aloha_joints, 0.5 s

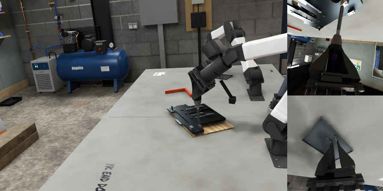R joints -61 41 70 69 91 -1, 250 -651 27, -1 0 -100, 87 49 -1, 13. L joints 27 -27 131 24 90 0, 345 152 156, 70 -36 -61, 46 89 0, 30. Camera 276 1222 540, 25 -91 -32, -97 -23 -10
[0.479, -0.465, 2.279, 0.411, 1.572, 0.005, 0.40, -1.069, 0.716, 1.228, 1.199, 1.580, -0.014, 0.17]

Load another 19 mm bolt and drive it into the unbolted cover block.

[0.479, -0.465, 2.279, 0.411, 1.572, 0.004, 0.26, -1.060, 0.718, 1.243, 1.179, 1.574, -0.009, 0.18]
